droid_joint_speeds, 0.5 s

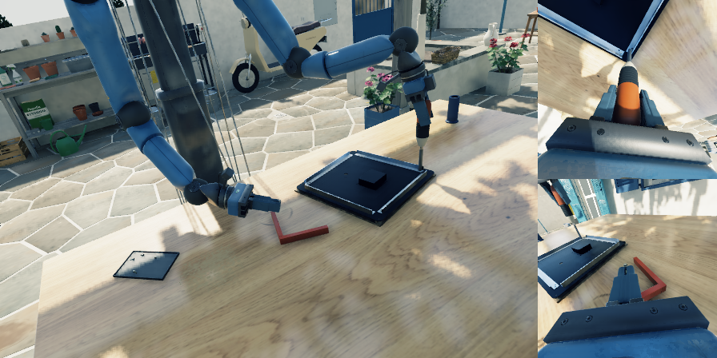R joints -17 -2 62 110 -35 56, 493 33 836, 62 75 -23, 77 -64 1, 2. L joints 32 24 79 -1 -86 0, 562 517 952, 25 18 -95, -53 85 2, 39. Torso joints 776. Base. Camera 1183 -272 1342, -80 35 -49, 47 87 -16

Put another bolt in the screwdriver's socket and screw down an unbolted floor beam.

[0.00, 0.00, 0.00, 0.00, 0.00, 0.00, 0.95, 0.00, 0.00, 0.00, 0.00, 0.00, 0.00, 0.69, 0.000, 0.000, 0.000, 0.000]
